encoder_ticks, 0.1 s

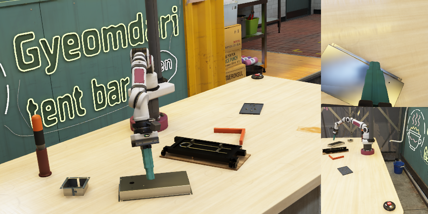R joints 42 67 46 -7 53 135, 494 -420 77, 33 -19 -92, -27 -96 10, 0. Camera 1545 -1274 748, -72 63 -31, 67 74 -7
2529,2805,2572,1967,2652,3579,0

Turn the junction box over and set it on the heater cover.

2549,2876,2450,1976,2700,3651,0
